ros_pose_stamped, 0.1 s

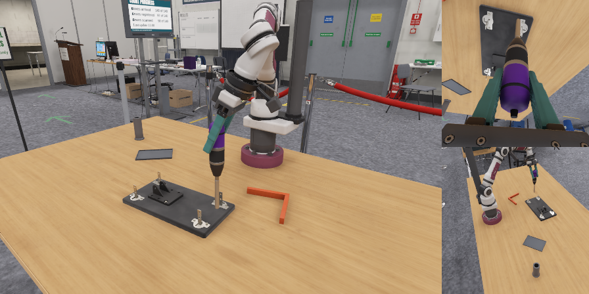R 453 121 999, 10 -40 -91, 97 23 1, 36. Camera 907 504 1232, -73 -57 -38, -62 79 0
pose: {position: {x: 0.4526, y: 0.1214, z: 0.9986}, orientation: {x: 0.608, y: 0.765, z: -0.129, w: 0.168}}
gripper: {position: 0.0358}

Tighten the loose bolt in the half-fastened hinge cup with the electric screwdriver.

pose: {position: {x: 0.4528, y: 0.1216, z: 0.9944}, orientation: {x: 0.607, y: 0.766, z: -0.128, w: 0.169}}
gripper: {position: 0.0261}
